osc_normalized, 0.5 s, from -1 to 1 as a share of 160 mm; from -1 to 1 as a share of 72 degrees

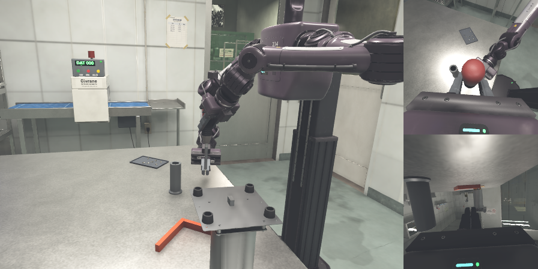R 427 141 84, 29 94 -20, -96 29 0, 3. L 431 150 247, 23 -63 -74, -94 -34 0, 34. Base. Camera 687 989 447, -27 -93 -25, -96 27 3

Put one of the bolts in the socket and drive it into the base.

[-0.008, -0.025, -0.019, 0.000, 0.000, 0.000, 0.82, 0.000, 0.000, 0.000, 0.000, 0.000, 0.000, 0.99, 0.000, 0.000, 0.000]
